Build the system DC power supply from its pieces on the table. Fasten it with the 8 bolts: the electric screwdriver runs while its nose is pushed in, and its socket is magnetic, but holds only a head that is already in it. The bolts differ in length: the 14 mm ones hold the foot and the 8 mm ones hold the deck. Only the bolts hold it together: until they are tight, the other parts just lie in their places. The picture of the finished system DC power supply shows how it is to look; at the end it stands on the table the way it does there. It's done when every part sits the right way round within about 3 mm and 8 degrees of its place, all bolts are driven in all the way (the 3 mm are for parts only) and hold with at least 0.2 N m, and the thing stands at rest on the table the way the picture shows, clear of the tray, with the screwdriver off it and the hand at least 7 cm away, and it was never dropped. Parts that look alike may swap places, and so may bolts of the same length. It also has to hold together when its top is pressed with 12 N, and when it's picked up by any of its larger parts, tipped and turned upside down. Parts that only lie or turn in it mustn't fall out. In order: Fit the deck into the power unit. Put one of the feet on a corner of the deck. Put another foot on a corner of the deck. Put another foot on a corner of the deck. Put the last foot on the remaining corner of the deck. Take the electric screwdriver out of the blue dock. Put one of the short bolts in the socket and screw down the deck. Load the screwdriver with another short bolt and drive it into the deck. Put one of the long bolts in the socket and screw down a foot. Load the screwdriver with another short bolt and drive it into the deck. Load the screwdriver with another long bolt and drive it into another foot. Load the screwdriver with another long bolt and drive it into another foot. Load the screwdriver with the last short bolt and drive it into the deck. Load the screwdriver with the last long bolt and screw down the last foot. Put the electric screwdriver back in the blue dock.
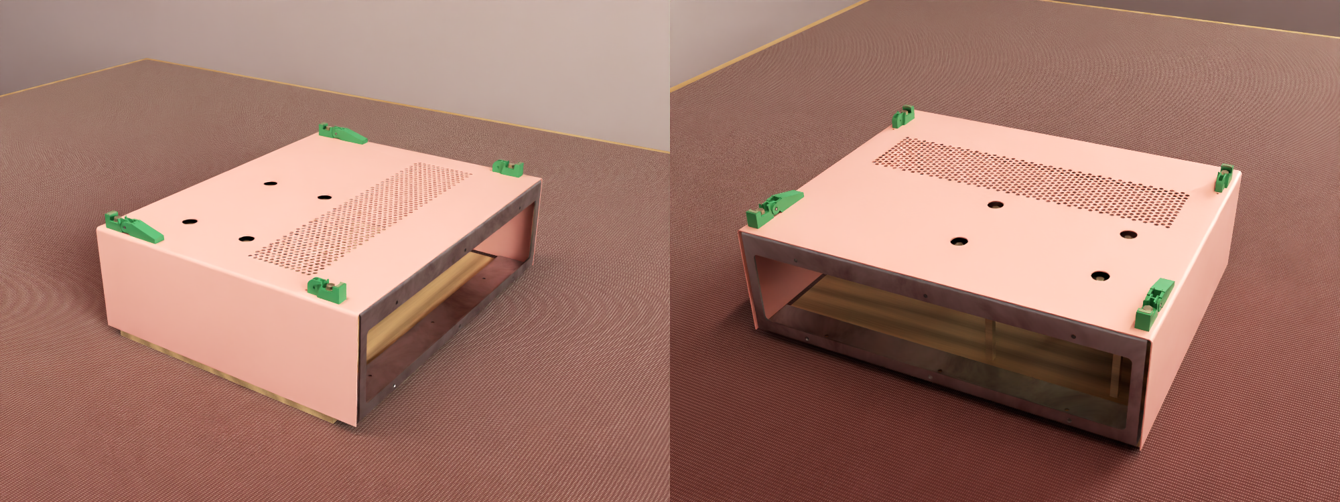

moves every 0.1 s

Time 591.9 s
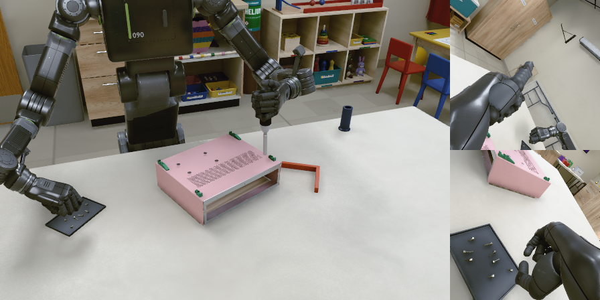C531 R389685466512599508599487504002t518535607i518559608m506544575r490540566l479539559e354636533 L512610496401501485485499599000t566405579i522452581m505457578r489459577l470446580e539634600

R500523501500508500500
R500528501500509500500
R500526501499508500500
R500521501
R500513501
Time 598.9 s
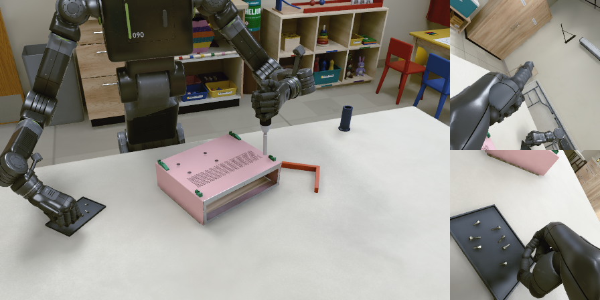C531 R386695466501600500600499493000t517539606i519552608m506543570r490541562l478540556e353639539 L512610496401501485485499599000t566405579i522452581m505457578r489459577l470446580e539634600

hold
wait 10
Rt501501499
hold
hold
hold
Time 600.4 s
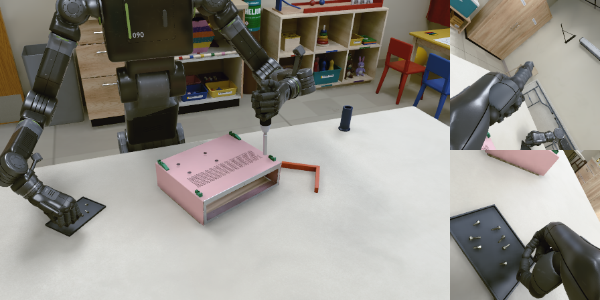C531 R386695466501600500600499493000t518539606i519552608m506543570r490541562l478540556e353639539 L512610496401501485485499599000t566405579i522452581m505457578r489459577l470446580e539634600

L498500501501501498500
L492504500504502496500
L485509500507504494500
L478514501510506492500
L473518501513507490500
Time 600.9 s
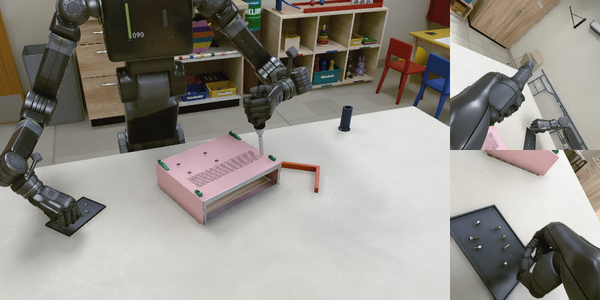C531 R386695466501600500600499493000t518539606i519552608m506543570r490541562l478540556e353639539 L506615496401510492491488599000t566405579i522452581m505457578r489459577l470446580e542631599

L471519501514507489500
L470520501515507489500
L470519502514507489500
L471519501514507489500
L471520500514507489500
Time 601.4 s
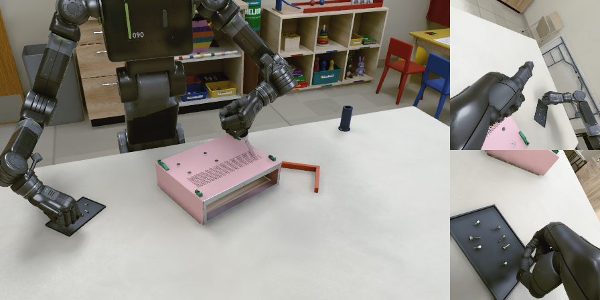C531 R386695466501600500600499493000t518539606i519552608m506543570r490541562l478540556e353639539 L490627496404527510499464593000t566405580i522452581m505457578r489459577l470446580e545627592

R502496502 L471521499515508488500
R509490506499497499500 L471522500515508488500
R518482509498494498500 L471521501514507488500
R528474512496492497500 L471521501514507489500
R533468514496490497500 L472521501514507489500
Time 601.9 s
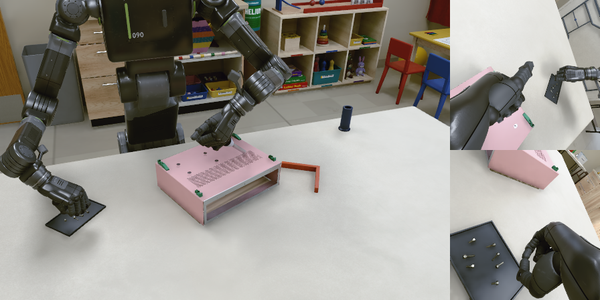C531 R395687469504600497600496502000t518539606i519552608m506543570r490541562l478540556e353640541 L476639497413538531503441580000t566405580i522452581m505457578r489459577l470446580e542624578

R535465517496489497500 L472522501514508488500
R535464516496489496500 L471522501514508488500
R536464517496489496500 L470521501514507489500
R536463517496488496500 L470521502514507489500
R536463517496488496500 L471520502514507489500
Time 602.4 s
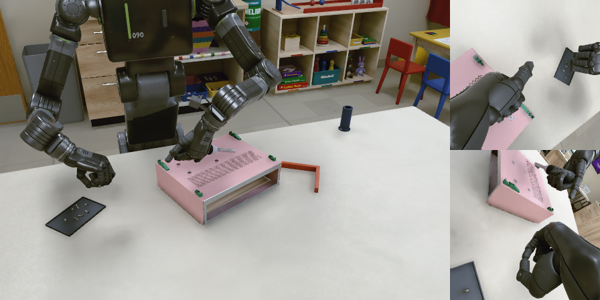C531 R413669477511599491597491522000t518539606i519552608m506543570r490541562l478540556e355641541 L461652498426542553500422562000t566405580i522452581m505457578r489459577l470446580e531622562

R536462516496489496500 L473518501512507490500
R536462516496489497500 L478515500510506491500
R536463516496489497500e520499486 L486510500507504493500
R536465516496488496500 L494504501
R536466517496488496500
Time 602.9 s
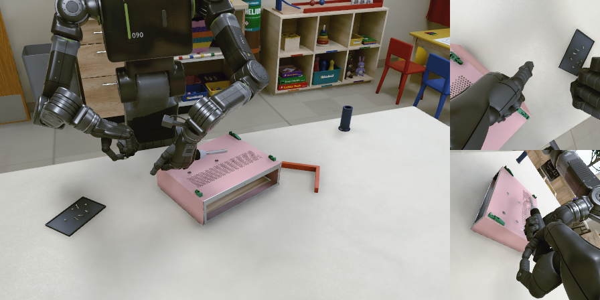C531 R432651484520597486590488542000t518539606i519552608m506543570r490541562l478540556e363641535 L453658498434541563496414551000t566405580i522452581m505457578r489459577l470446580e520620552

R535466516496489496500 L501499502
R532468515496490497500
R525474511497492498500
R517482508498495498500
R509491504t499502500
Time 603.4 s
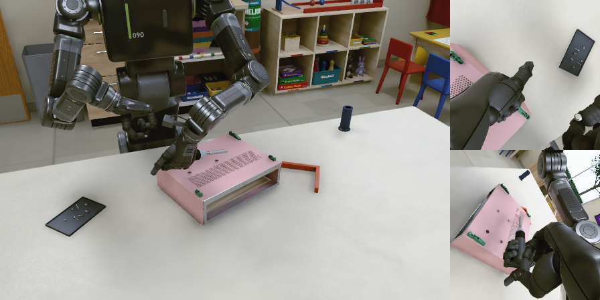C531 R445638489526595484583487555000t518539606i519552608m506543570r490541562l478540556e372638527 L453658498434541563496414551000t566405580i522452581m505457578r489459577l470446580e520620552

R503497502500499499500
hold
Rt500501499
hold
hold
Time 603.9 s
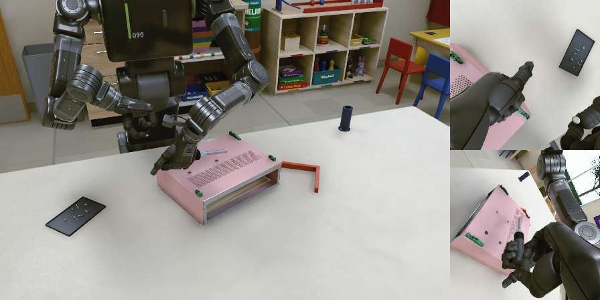C531 R445638489526595485582486555000t517539606i519552608m506543570r490541562l478540556e373638527 L453658498434541563496414551000t566405580i522452581m505457578r489459577l470446580e520620552

hold
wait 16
Rt501501499
hold
hold
hold
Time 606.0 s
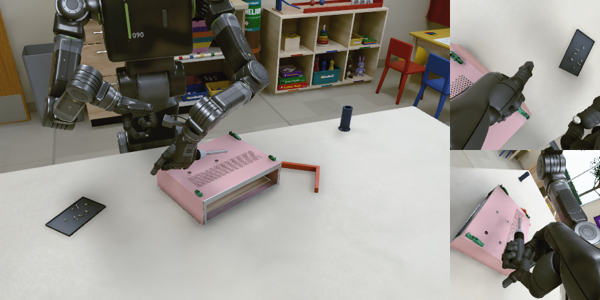C531 R445638489526595485582486555000t518539606i519552608m506543570r490541562l478540556e373638527 L453658498434541563496414551000t566405580i522452581m505457578r489459577l470446580e520620552

Ri500499500
hold
hold
hold
hold
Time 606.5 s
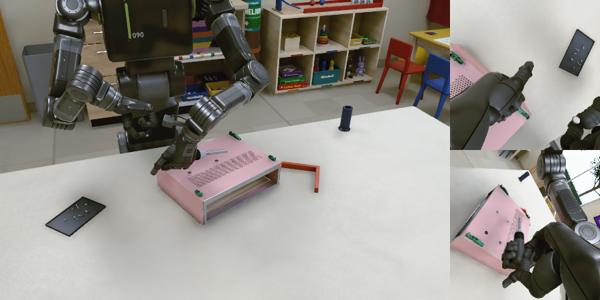C531 R445638489526595485582486555000t518539606i519552608m506543570r490541562l478540556e373638527 L453658498434541563496414551000t566405580i522452581m505457578r489459577l470446580e520620552

hold
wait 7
Ri500498499
Rt500501500
hold
hold
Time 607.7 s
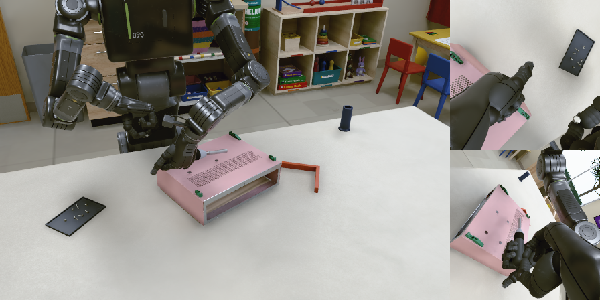C531 R445638489526595485582486555000t518539606i519552608m506543570r490541562l478540556e373638527 L453658498434541563496414551000t566405580i522452581m505457578r489459577l470446580e520620552

hold
hold
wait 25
L501497499500498500500
L501495495501495503500
L503493492501491506500
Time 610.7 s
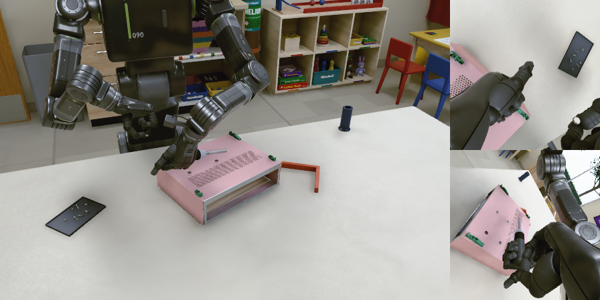C531 R445638489526595485582486555000t518539606i519552608m506543570r490541562l478540556e373638527 L453657497431539561496414551000t566405580i522452581m505457578r489459577l470446580e520620552

L504491490501488509500
L504490490502486510500
L503490489503485510500
L503490489503485510500e505506509
L503490489502485511500
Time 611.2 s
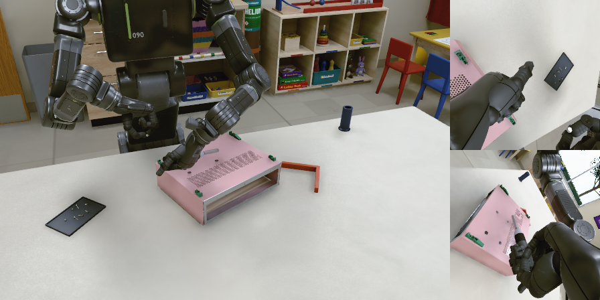C531 R445638489526595485582486555000t518539606i519552608m506543570r490541562l478540556e373638527 L454652490413523544501412547000t566405580i522452581m505457578r489459577l470446580e522624557

L503490489502485511500
L502491490502486510500
L501491490502486510500
L499491491503485511500
R499502509500501501500 L496492493503485511500
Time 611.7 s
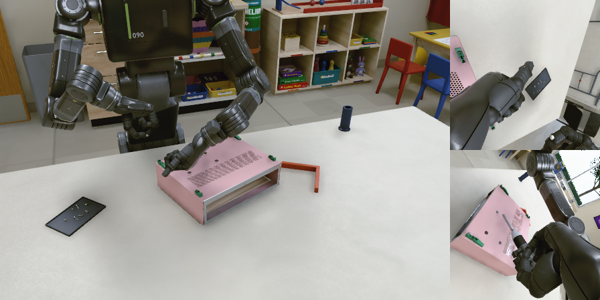C531 R445638489526595485582486555000t518539606i519552608m506543570r490541562l478540556e373638527 L455648484402502520507411545000t566405580i522452581m505457578r489459577l470446580e522629563

R499508520500503501500e497510517 L493493495503485511500
R499515534499506502500 L489495498503485511500
R498519545499508502500 L484496501503485511500
R497522551499509503500 L481498503502485510500
R496523553500509503500e485517551 L479499503502485511500
